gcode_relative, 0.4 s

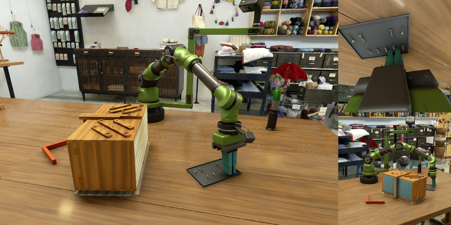R 444 400 24, 11 9 -99, -65 76 0, 6. Camera 1021 324 400, -93 -19 -33, -21 98 1

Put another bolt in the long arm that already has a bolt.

G91 G1 X-1.7 Y-49.1 Z64.5 A1.6 B6.3 C3.7 S0.0
